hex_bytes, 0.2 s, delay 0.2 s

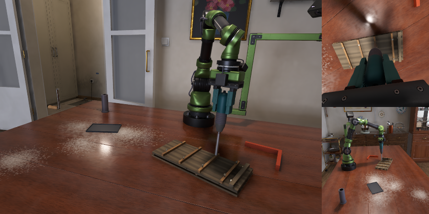R 204 173 606, -2 100 -2, 76 0 -65, 34. Camera 371, 1 27 96, 100 -3 0

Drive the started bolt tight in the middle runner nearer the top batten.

800800800800800800BF2
